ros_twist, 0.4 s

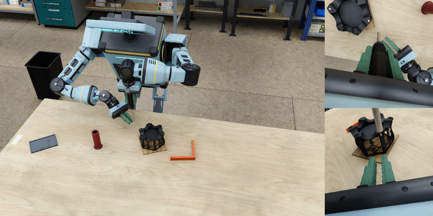R 414 53 841, 47 81 -35, 87 -50 0, 12. L 452 89 1019, -2 0 -100, 0 -100 0, 28. Base. Camera 1744 590 2098, -75 -19 -64, -23 97 -3

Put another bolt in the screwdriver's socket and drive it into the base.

right_twist: {linear: {x: -0.002, y: 0.067, z: 0.035}, angular: {x: 0.38, y: -0.19, z: 0.30}}
right_gripper: {position: 0.012}
left_twist: {linear: {x: 0.150, y: 0.133, z: -0.009}, angular: {x: 0.00, y: -0.02, z: 0.00}}
left_gripper: {position: 0.000}
cmd_vel: {linear: {x: 0.000, y: 0.000}, angular: {z: 0.000}}
